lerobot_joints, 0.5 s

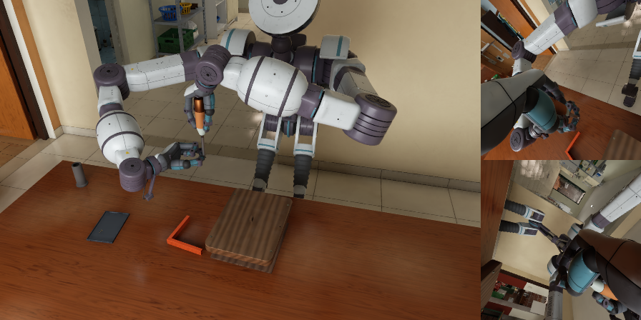R joints 117 58 -105 98 -8 105 -12, 516 -180 244, -34 94 -4, -94 -34 10, 0, tips 25 49 133, 27 67 135, 9 55 83. L joints 124 17 -73 105 -65 77 145, 520 -181 368, 7 2 -100, 55 83 5, 25, tips 21 -34 153, 33 -78 154, 8 -79 154. Torso joints 389. Base. Camera 1537 259 971, -79 -24 -56, -28 96 -2
{"right_j1.pos": 116.6, "right_j2.pos": 57.7, "right_j3.pos": -105.0, "right_j4.pos": 98.1, "right_j5.pos": -8.1, "right_j6.pos": 105.2, "right_j7.pos": -11.9, "right_grip.pos": 0, "right_thumb_x.pos": 24.6, "right_thumb_y.pos": 49.1, "right_thumb_z.pos": 133.4, "right_index_x.pos": 27.5, "right_index_y.pos": 67.0, "right_index_z.pos": 135.5, "right_middle_x.pos": 9.0, "right_middle_y.pos": 54.8, "right_middle_z.pos": 82.9, "left_j1.pos": 124.1, "left_j2.pos": 17.2, "left_j3.pos": -73.2, "left_j4.pos": 105.0, "left_j5.pos": -65.0, "left_j6.pos": 76.7, "left_j7.pos": 145.3, "left_grip.pos": 21, "left_thumb_x.pos": 20.9, "left_thumb_y.pos": -33.7, "left_thumb_z.pos": 152.5, "left_index_x.pos": 33.0, "left_index_y.pos": -78.4, "left_index_z.pos": 153.8, "left_middle_x.pos": 8.3, "left_middle_y.pos": -79.2, "left_middle_z.pos": 153.7, "t1.pos": 389.3, "forward.pos": 0.0, "left.pos": 0.0, "turn_left.pos": 0.0}

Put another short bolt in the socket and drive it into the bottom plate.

{"right_j1.pos": 116.7, "right_j2.pos": 57.8, "right_j3.pos": -105.0, "right_j4.pos": 98.2, "right_j5.pos": -8.1, "right_j6.pos": 105.1, "right_j7.pos": -11.9, "right_grip.pos": 0, "right_thumb_x.pos": 24.8, "right_thumb_y.pos": 52.1, "right_thumb_z.pos": 132.1, "right_index_x.pos": 28.6, "right_index_y.pos": 64.1, "right_index_z.pos": 133.2, "right_middle_x.pos": 9.0, "right_middle_y.pos": 54.8, "right_middle_z.pos": 83.0, "left_j1.pos": 123.5, "left_j2.pos": 17.4, "left_j3.pos": -73.6, "left_j4.pos": 105.4, "left_j5.pos": -65.7, "left_j6.pos": 76.2, "left_j7.pos": 145.2, "left_grip.pos": 8, "left_thumb_x.pos": 23.3, "left_thumb_y.pos": -57.9, "left_thumb_z.pos": 145.5, "left_index_x.pos": 32.0, "left_index_y.pos": -67.4, "left_index_z.pos": 150.8, "left_middle_x.pos": 8.8, "left_middle_y.pos": -69.1, "left_middle_z.pos": 149.6, "t1.pos": 389.4, "forward.pos": 0.0, "left.pos": 0.0, "turn_left.pos": 0.0}
